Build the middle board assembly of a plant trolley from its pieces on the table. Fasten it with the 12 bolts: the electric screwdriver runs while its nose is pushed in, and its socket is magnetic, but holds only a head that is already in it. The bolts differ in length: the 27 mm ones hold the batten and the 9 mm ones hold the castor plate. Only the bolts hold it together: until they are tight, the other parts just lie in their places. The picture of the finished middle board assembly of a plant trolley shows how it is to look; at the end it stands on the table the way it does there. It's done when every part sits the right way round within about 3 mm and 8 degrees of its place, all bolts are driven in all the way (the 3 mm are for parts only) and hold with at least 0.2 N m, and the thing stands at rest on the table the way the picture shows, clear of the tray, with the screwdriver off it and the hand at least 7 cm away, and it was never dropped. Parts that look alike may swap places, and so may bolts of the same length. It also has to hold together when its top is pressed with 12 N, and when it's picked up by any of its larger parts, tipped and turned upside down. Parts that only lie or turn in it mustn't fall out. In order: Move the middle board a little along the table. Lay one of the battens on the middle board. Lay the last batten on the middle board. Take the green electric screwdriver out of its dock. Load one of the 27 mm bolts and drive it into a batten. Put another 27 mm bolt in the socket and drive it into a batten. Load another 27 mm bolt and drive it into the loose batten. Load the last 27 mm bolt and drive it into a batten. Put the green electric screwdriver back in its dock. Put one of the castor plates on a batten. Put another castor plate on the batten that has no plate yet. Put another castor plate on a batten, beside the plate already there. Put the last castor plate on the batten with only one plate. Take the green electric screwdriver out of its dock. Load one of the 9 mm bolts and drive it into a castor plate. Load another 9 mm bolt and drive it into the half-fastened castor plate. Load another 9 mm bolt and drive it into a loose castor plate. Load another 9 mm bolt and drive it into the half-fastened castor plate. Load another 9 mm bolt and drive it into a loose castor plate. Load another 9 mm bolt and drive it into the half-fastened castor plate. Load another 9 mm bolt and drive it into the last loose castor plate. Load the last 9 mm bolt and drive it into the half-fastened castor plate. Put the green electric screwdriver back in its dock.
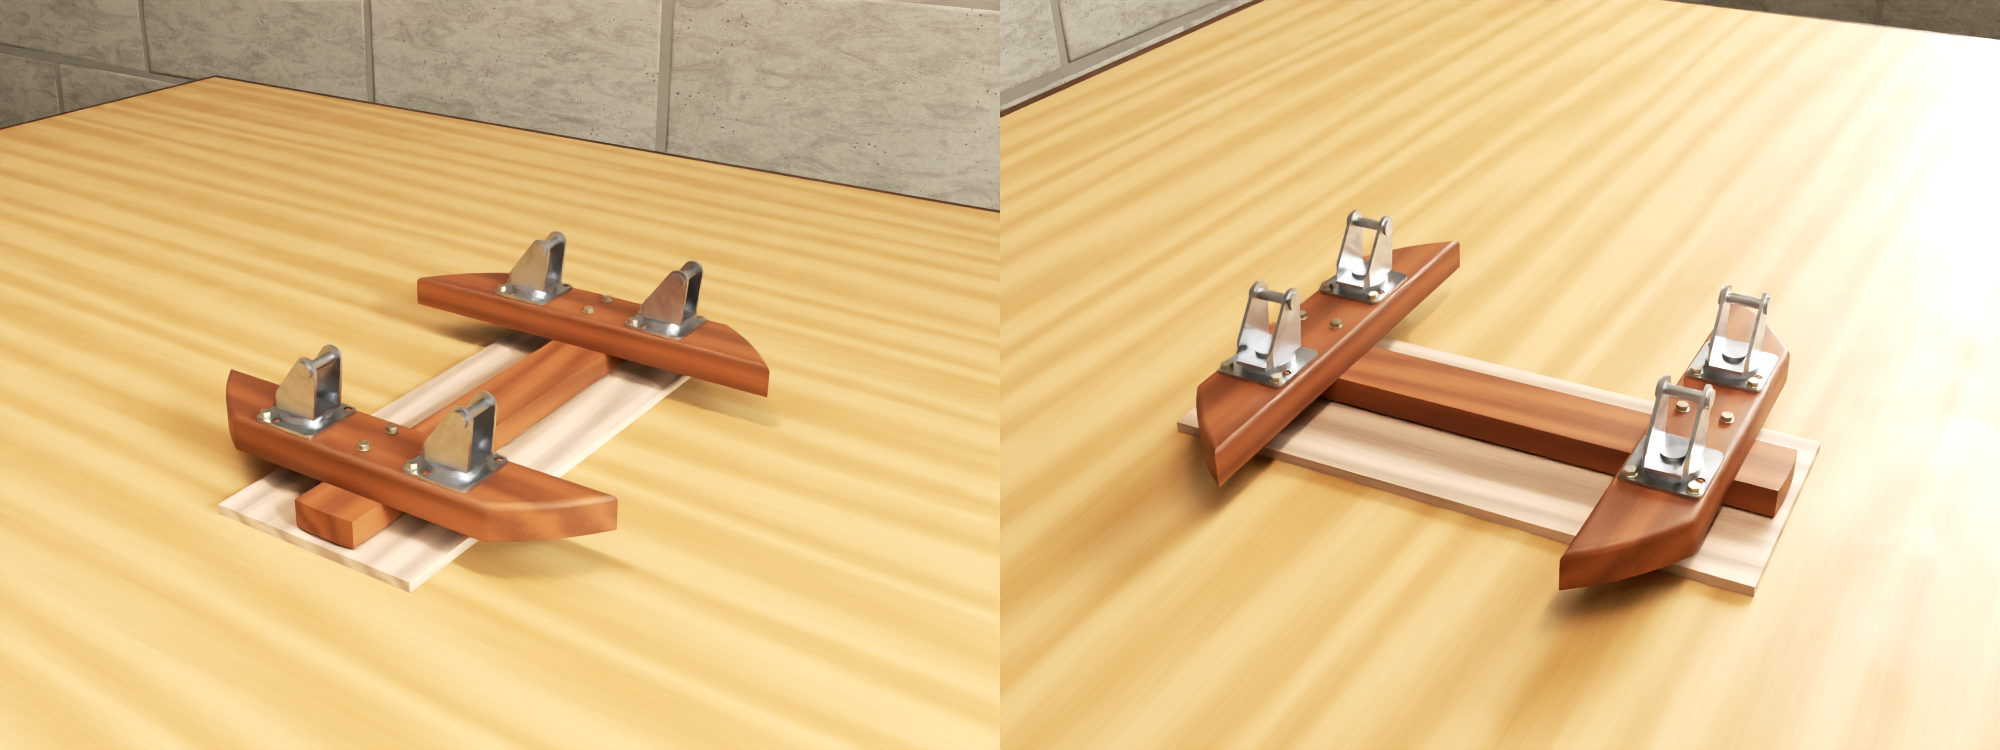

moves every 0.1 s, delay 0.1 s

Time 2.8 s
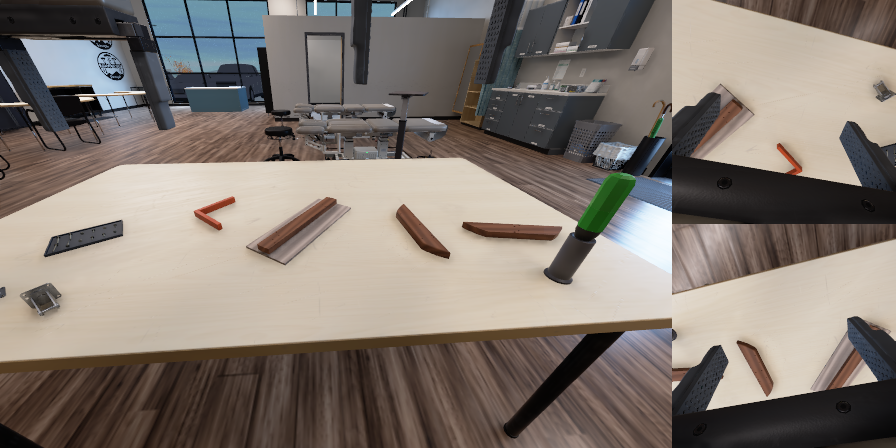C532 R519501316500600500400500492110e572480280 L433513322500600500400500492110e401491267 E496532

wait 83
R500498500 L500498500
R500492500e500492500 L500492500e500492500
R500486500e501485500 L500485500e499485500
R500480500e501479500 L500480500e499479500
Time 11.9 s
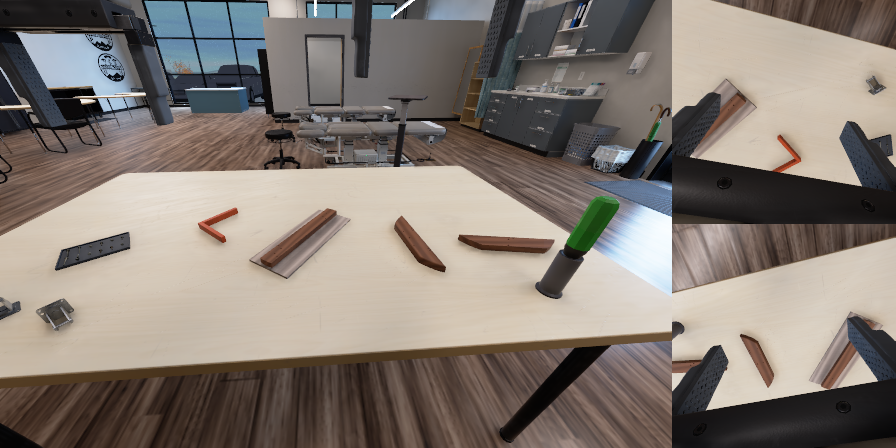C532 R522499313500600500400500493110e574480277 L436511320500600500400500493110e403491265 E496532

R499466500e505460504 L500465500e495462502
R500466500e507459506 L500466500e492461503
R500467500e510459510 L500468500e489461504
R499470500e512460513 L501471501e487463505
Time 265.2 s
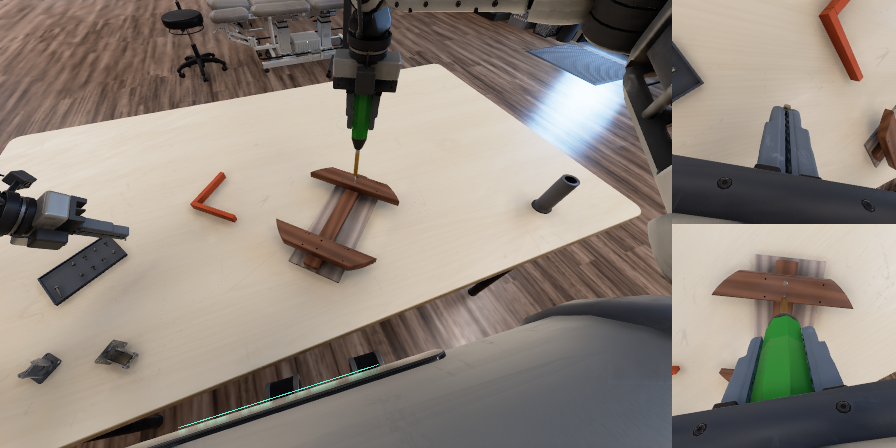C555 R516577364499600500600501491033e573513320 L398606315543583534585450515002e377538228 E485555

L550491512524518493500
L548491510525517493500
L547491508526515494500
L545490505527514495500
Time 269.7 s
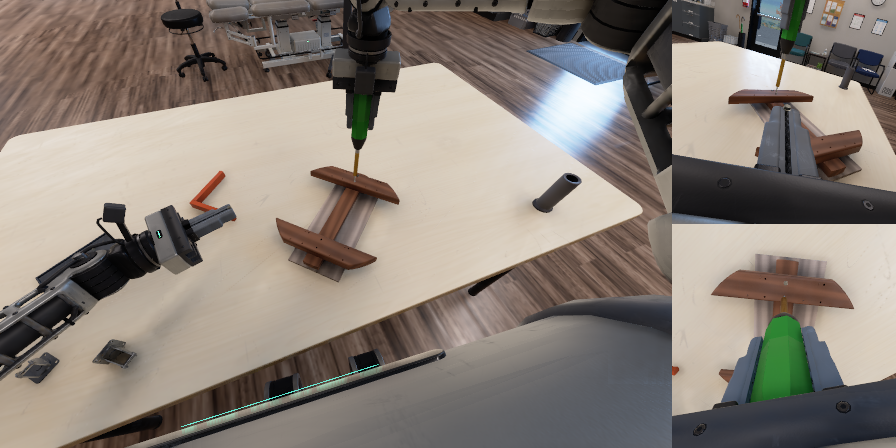C555 R514575365499600500600501490033e570511321 L453589320581501559559500419002e386569222 E485555

R500510500
R500511500
R500510500
R500508500
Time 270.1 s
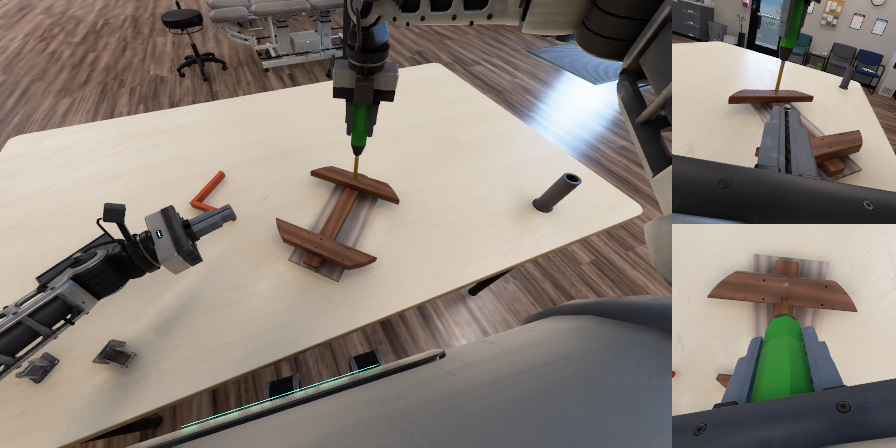C555 R514578365499600500600501490033e570512321 L453589320581501559559500419002e386569222 E485555

R500508500
hold
hold
hold
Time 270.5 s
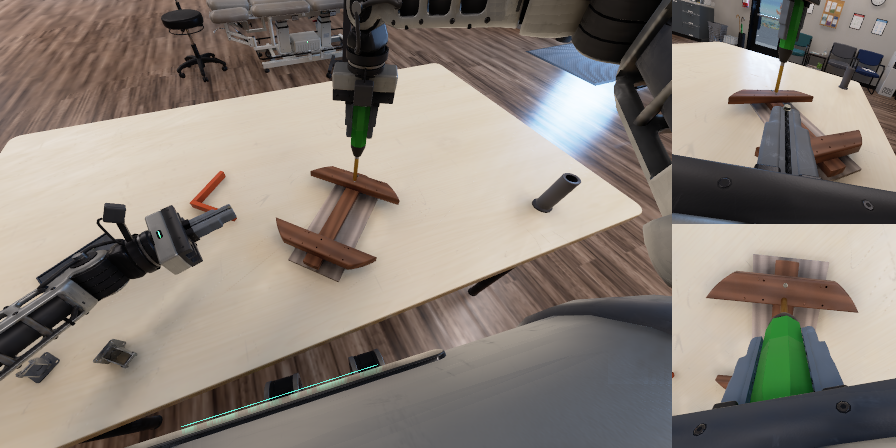C555 R514579365499600500600501490033e570513321 L453589320581500559559500419002e386569222 E485555

hold
hold
hold
R500506500
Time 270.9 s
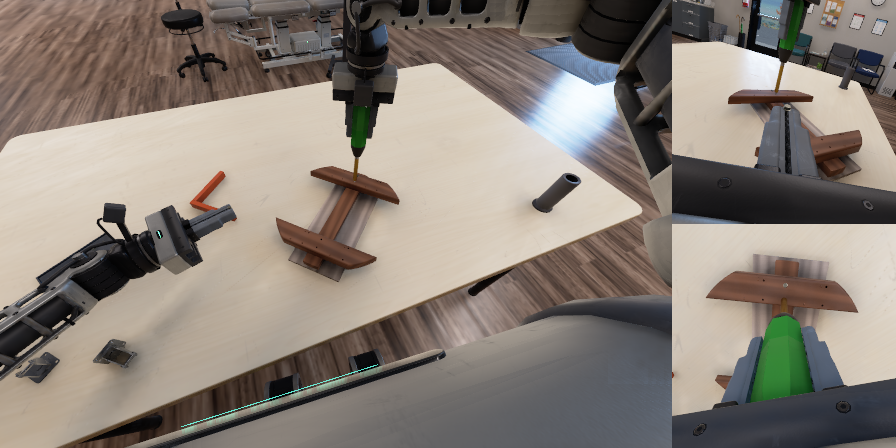C555 R514579365499600500600501490033e570513321 L453589320581500559559500419002e386569222 E485555

hold
hold
hold
R500506500
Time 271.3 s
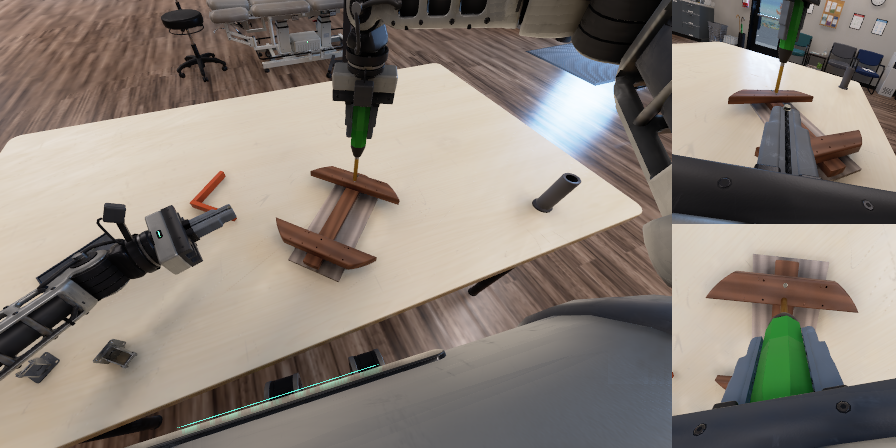C555 R514579365499600500600501490033e570513321 L453589320581500559559500419002e386569222 E485555

hold
hold
hold
hold
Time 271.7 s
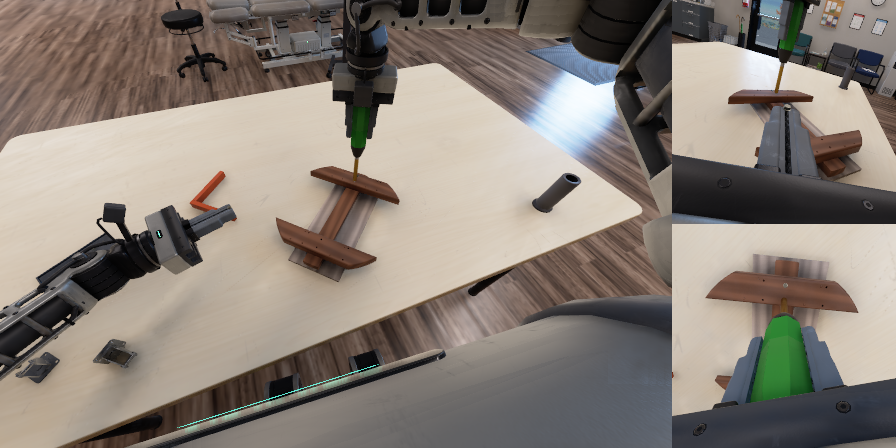C555 R514579365499600500600501490033e570513321 L453589320581500559559500419002e386569222 E485555

R500506500
hold
hold
hold
